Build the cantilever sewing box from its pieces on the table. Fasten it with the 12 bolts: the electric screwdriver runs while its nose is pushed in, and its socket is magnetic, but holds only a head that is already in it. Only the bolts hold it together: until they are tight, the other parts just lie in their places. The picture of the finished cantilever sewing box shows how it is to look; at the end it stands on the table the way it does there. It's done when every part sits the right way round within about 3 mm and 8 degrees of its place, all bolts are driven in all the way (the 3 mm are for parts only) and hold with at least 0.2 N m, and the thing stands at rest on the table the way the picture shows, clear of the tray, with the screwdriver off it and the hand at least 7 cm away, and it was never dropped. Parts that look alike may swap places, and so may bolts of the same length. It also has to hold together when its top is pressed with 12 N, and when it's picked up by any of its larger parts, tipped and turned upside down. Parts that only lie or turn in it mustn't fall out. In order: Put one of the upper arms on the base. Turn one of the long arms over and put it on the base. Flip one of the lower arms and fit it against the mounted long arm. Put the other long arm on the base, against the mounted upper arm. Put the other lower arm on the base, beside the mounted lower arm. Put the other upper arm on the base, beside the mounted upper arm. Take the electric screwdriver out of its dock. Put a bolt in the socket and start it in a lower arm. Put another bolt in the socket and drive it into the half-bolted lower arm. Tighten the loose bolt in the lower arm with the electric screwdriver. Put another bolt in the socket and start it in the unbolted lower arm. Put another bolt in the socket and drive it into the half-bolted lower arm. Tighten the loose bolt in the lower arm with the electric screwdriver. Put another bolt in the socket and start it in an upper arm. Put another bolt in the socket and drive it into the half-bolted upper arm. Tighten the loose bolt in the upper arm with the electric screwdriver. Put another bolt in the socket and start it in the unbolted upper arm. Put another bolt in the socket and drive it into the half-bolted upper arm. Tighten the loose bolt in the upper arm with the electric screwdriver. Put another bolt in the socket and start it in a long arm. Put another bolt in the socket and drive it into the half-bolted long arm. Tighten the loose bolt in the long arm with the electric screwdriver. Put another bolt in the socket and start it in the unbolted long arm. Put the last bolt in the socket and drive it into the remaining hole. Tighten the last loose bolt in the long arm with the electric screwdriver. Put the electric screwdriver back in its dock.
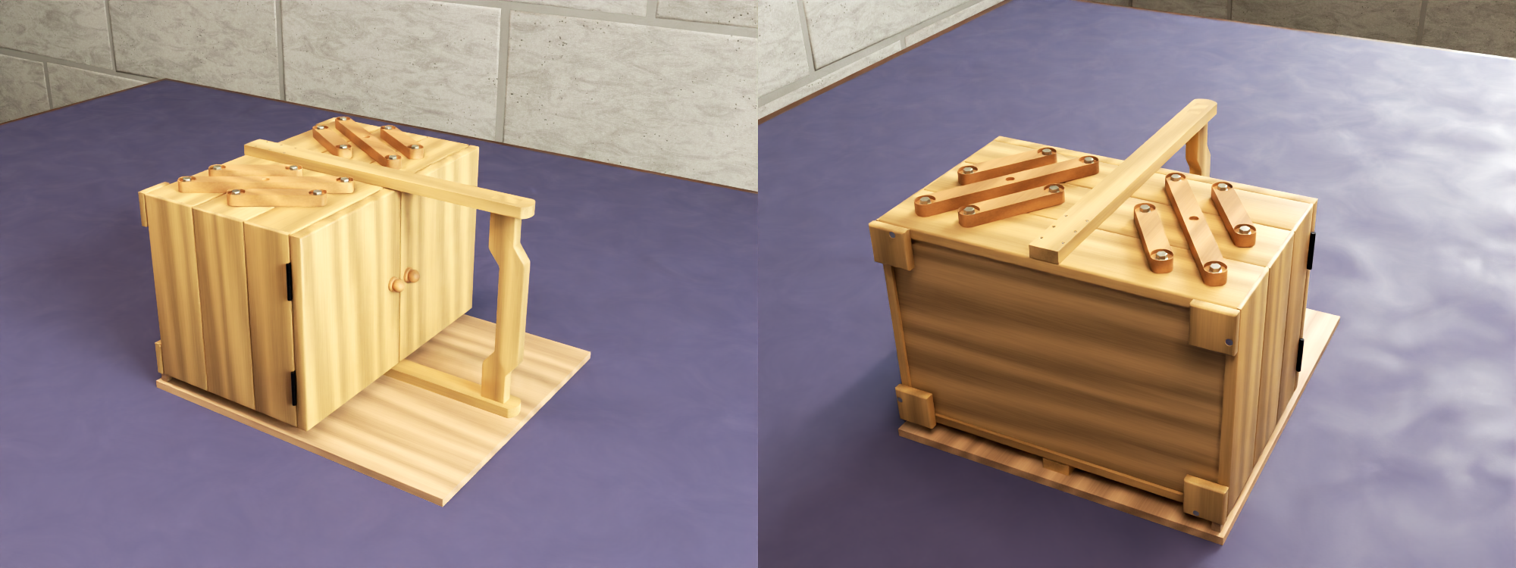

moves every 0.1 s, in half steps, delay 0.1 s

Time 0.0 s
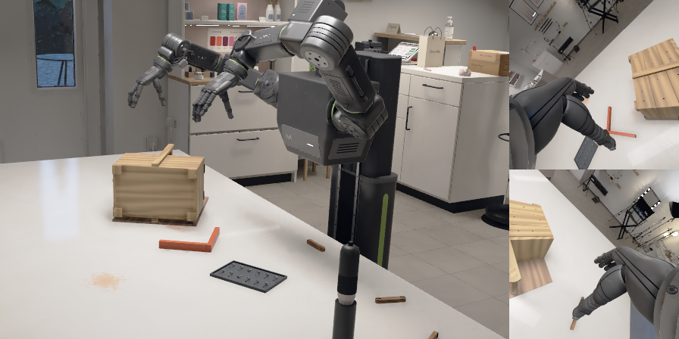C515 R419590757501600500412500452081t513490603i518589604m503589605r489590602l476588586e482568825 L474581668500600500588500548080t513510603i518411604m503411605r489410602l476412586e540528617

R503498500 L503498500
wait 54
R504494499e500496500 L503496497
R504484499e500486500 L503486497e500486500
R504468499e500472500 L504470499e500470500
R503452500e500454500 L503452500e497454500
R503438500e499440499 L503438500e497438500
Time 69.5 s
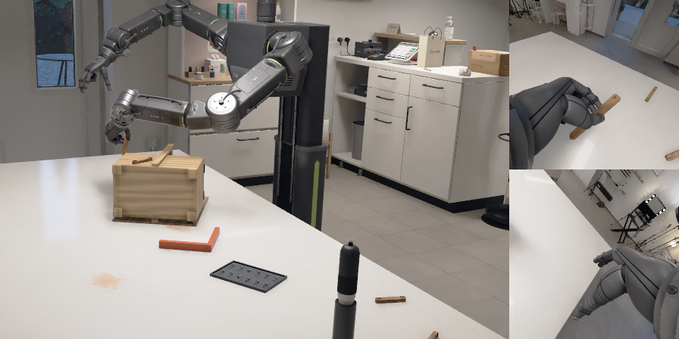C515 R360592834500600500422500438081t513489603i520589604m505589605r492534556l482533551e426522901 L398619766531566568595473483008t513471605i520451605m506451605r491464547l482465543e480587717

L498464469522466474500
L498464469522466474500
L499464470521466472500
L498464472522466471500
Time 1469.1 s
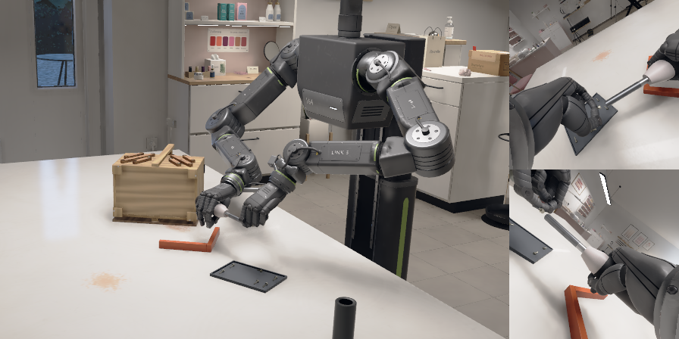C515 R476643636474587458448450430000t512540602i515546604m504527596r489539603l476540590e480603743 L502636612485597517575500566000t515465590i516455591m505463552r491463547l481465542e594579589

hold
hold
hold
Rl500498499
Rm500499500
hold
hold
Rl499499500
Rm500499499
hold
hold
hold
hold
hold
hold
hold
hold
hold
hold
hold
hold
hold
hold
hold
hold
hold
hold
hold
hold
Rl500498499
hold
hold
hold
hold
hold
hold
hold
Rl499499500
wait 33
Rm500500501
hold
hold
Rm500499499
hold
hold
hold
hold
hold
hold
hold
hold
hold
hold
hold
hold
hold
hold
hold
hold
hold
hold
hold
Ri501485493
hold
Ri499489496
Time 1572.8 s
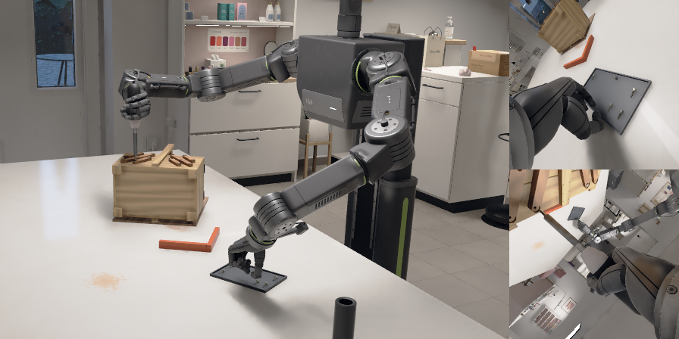C515 R416583675460515410591515462000t513539602i515546604m505527597r489539603l477538590e466575774 L502653582500600500557500418003t514472590i515449592m505463562r491466555l482467550e573576588

Ri502488495l500499500
hold
Ri500487494
hold
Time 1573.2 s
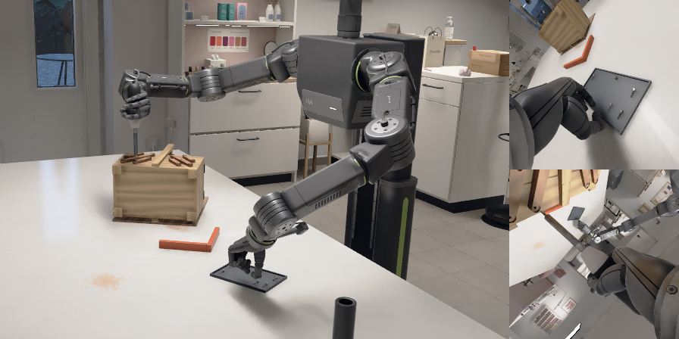C515 R416583675460515410591515462000t513539602i516547604m505527596r489539603l477539591e466575774 L502653582500600500557500418003t514472590i515449592m505463562r491466555l482467550e573576588

Ri501487495
Rm500499500
Rl500498499
Ri501486494
hold
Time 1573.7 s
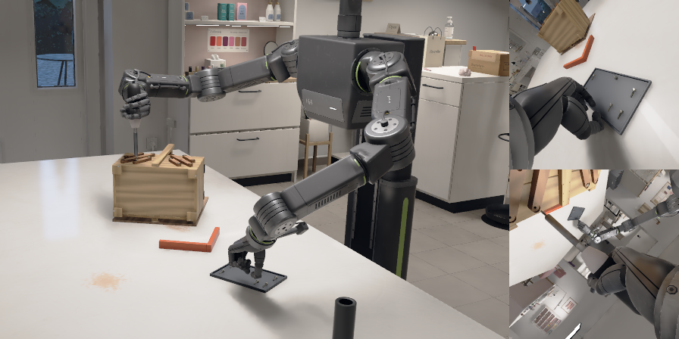C515 R416583675460515410591515462000t513539602i516547604m505527597r489539603l477539591e466575774 L502653582500600500557500418003t514472590i515449592m505463562r491466555l482467550e573576588

hold
Ri502487495l499499500
hold
Ri501486494
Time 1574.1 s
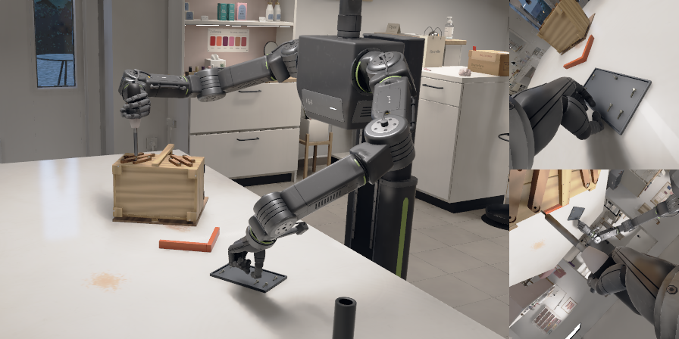C515 R416583675460515410591515462000t513539602i516547604m505527597r489539603l476539591e465575774 L502653582500600500557500418003t514472590i515449592m505463562r491466555l482467550e573576588

hold
hold
Rm500499498
Rt500517492i502487495
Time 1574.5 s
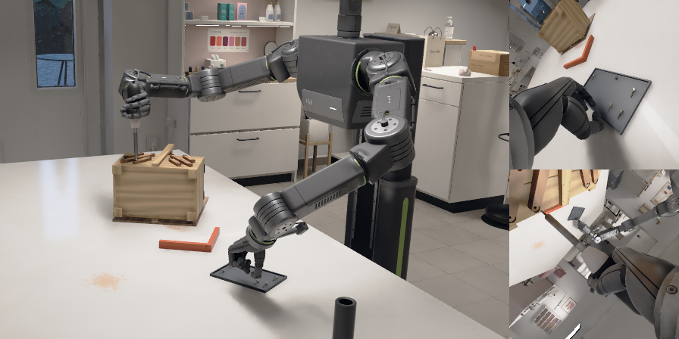C515 R416583675460515410591515462000t513539602i514547604m505527596r489539603l476540591e466575774 L502653582500600500557500418003t514472590i515449592m505463562r491466555l482467550e573576588

Rl499498499
Rm500499500
Ri502486494
hold
hold
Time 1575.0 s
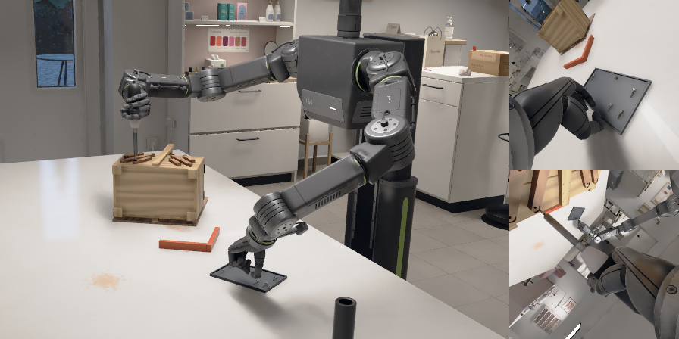C515 R416583675460515410591515462000t513540602i519546604m504528597r489539603l476540591e466575774 L502653582500600500557500418003t514472590i515449592m505463562r491466555l482467550e573576588

Ri498486494
Rt500516493
hold
hold
hold
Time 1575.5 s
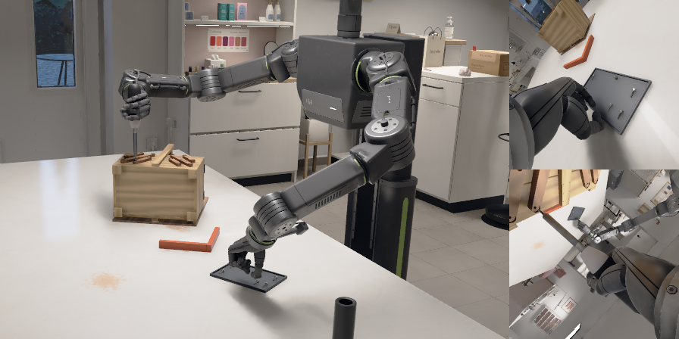C515 R416583675460515410591515462000t513540602i519546604m504528597r489539603l477540591e466575774 L502653582500600500557500418003t514472590i515449592m505463562r491466555l482467550e573576588

hold
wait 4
Rm501498499
Rl499498499
Rm501498498
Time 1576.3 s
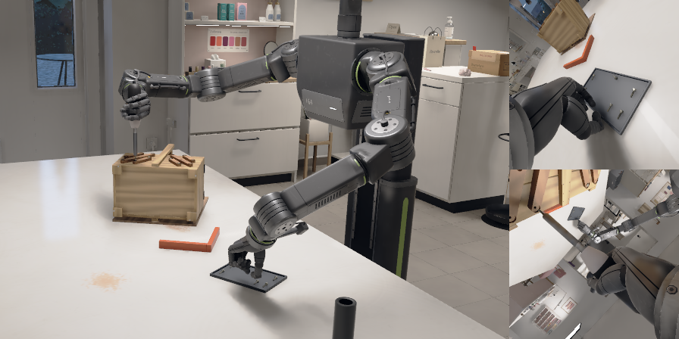C515 R416583675460515410591515462000t513540602i519546604m505527597r489539603l477540590e466575774 L502653582500600500557500418003t514472590i515449592m505463562r491466555l482467550e573576588

Rm500497498
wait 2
Rm500498498
hold
Rt501517492
Ri498486494
hold
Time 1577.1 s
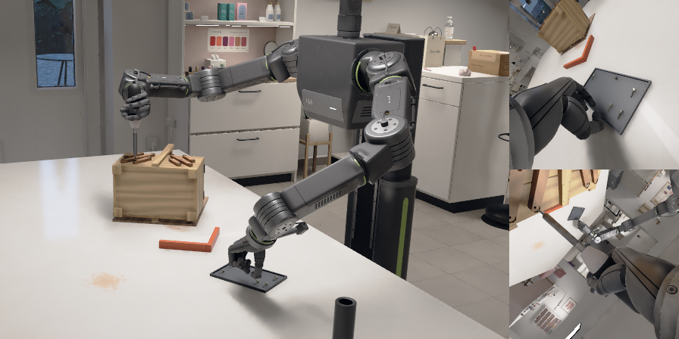C515 R416583675460515410591515462000t514540602i518546604m505527596r489539603l477540590e466575774 L502653582500600500557500418003t514472590i515449592m505463562r491466555l482467550e573576588

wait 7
Rl499499500
hold
hold
Rm500499499l499498500
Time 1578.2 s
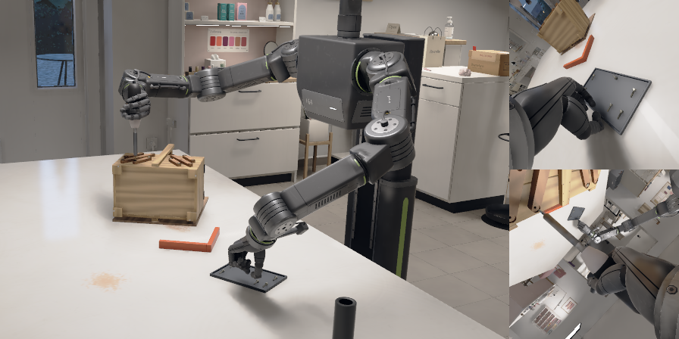C515 R416583675460515410591515462000t513540602i517547604m505527596r489539603l476541590e466575774 L502653582500600500557500418003t514472590i515449592m505463562r491466555l482467550e573576588

hold
hold
hold
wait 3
Rt500516493l500497499
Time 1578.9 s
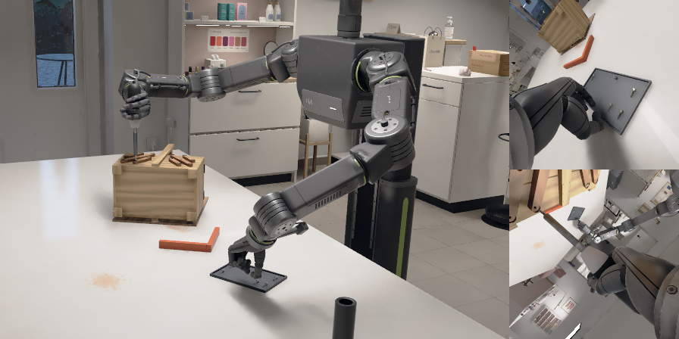C515 R416583675460515410591515462000t513540602i517547604m505527596r489539603l476541591e466575774 L502653582500600500557500418003t514472590i515449592m505463562r491466555l482467550e573576588

hold
hold
hold
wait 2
Rt500517492
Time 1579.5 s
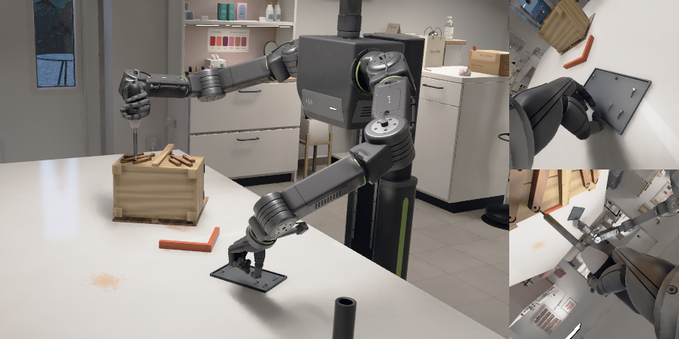C515 R416583675460515410591515462000t513540602i517547604m505527596r489539603l476540591e466575774 L502653582500600500557500418003t514472590i515449592m505463562r491466555l482467550e573576588

hold
hold
hold
Rm500499500
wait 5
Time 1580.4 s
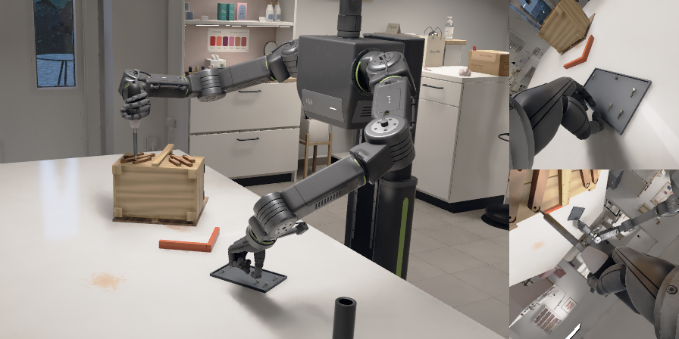C515 R416583675460515410591515462000t513540602i517547604m505527597r489539603l476540591e466575774 L502653582500600500557500418003t514472590i515449592m505463562r491466555l482467550e573576588

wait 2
Rm501498499
hold
Rm500498498
hold
Rm500498498
hold
Rm500499499
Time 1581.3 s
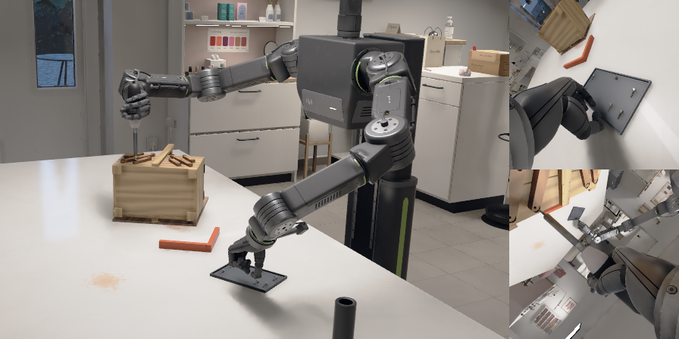C515 R416583675460515410591515462000t513540602i517547604m505527596r489539603l476540591e466575774 L502653582500600500557500418003t514472590i515449592m505463562r491466555l482467550e573576588

hold
hold
hold
hold
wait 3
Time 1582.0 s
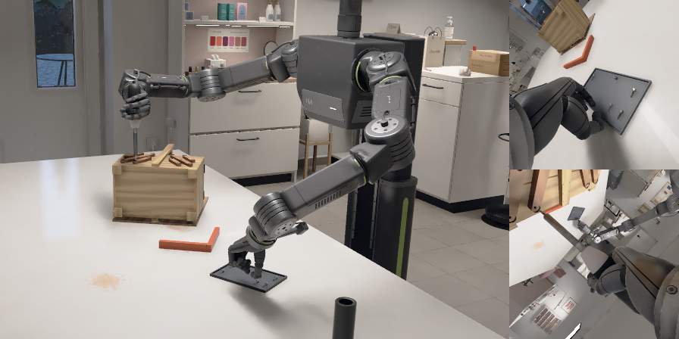C515 R416583675460515410591515462000t513540602i517547604m505527596r489539603l476540591e466575774 L502653582500600500557500418003t514472590i515449592m505463562r491466555l482467550e573576588

hold
hold
Rm500499500
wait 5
Rt500516493
Rl499498500
hold
hold
hold
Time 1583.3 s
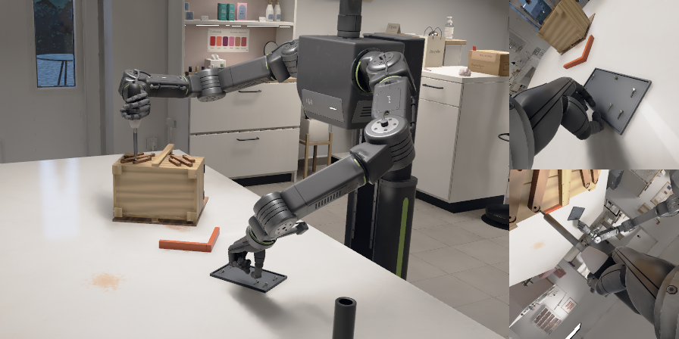C515 R416583675460515410591515462000t513539602i517546604m505527597r489539603l476541591e466575774 L502653582500600500557500418003t514472590i515449592m505463562r491466555l482467550e573576588

Rl500497499
hold
hold
hold
Rl500497499
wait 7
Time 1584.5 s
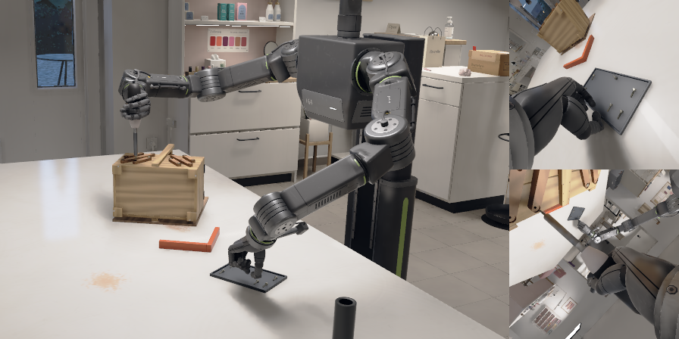C515 R416583675460515410591515462000t513539602i517546604m505527597r489539603l476540591e466575774 L502653582500600500557500418003t514472590i515449592m505463562r491466555l482467550e573576588

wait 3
Rl500497499
hold
Rm501498499
Rt500514494i500487495m500499499
Rt500513494i500488495l500498499
Rt500512495
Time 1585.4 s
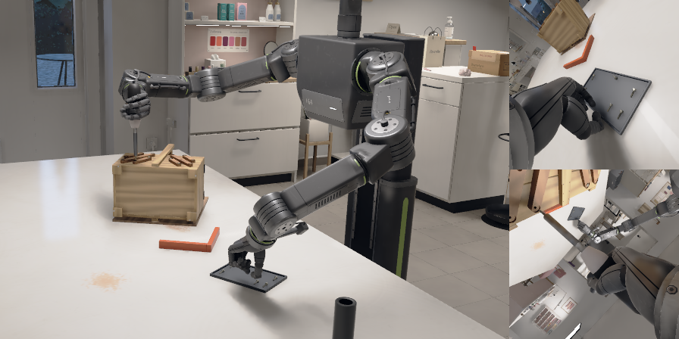C515 R416583675460515410591515462000t514539602i518546604m505527597r489539603l476540591e466575774 L502653582500600500557500418003t514472590i515449592m505463562r491466555l482467550e573576588

Rm500501501
Rt500511496l500499500
hold
Ri499489496
hold
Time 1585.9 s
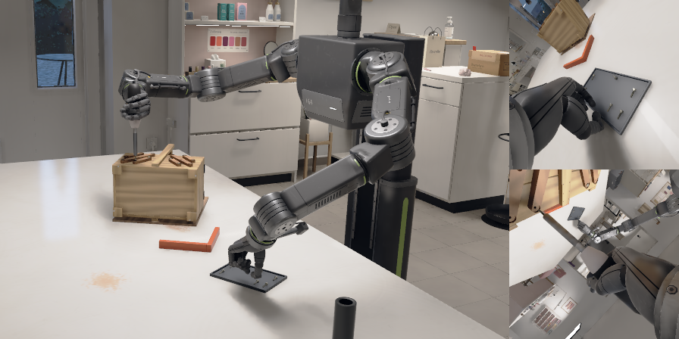C515 R416583675460515410591515462000t514539602i518546604m505528597r489539603l476540591e466575774 L502653582500600500557500418003t514472590i515449592m505463562r491466555l482467550e573576588

Rt499511496
hold
Rl501498499
Ri499489496
hold
hold
hold
Rl500499500
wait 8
Rl501498500
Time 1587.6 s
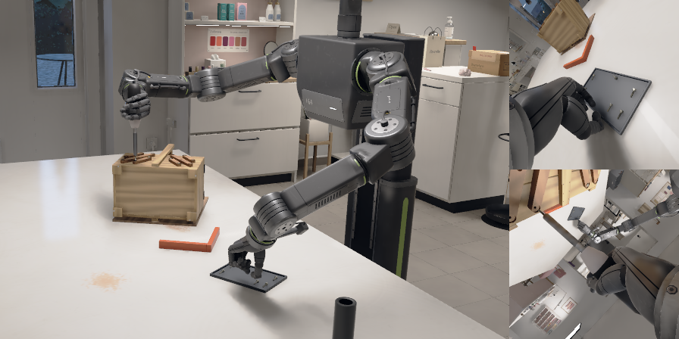C515 R416583675460515410591515462000t514539602i517547604m505528597r489539603l476540591e466575774 L502653582500600500557500418003t514472590i515449592m505463562r491466555l482467550e573576588

hold
hold
hold
Rl502498499
